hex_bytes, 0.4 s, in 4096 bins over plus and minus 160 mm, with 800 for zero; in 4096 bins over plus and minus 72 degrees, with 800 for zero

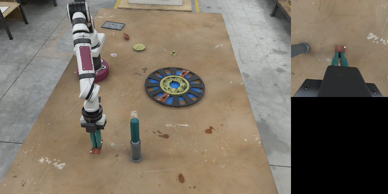R -183 745 523, -3 99 -13, -99 -1 13, 7. Camera 1563, 0 69 72, 100 0 0

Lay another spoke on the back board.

4AE4AD7878297F16C3FFF
